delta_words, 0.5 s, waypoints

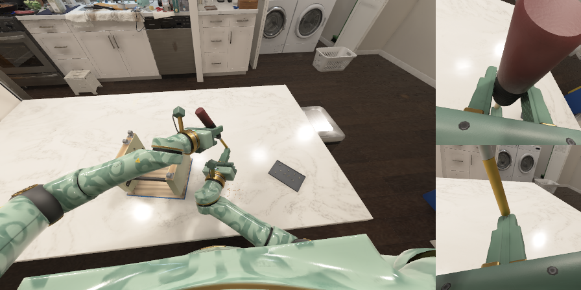R 37 510 357, 33 8 94, 88 -40 -27, 0. L -9 395 373, 55 39 74, 83 -37 -42, 29. Base. Camera 680, 0 79 61, 100 0 0

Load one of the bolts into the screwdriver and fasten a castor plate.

R right 0 tipaway 2 cw 4 open 1 L right 0 tipaway 0 close 29
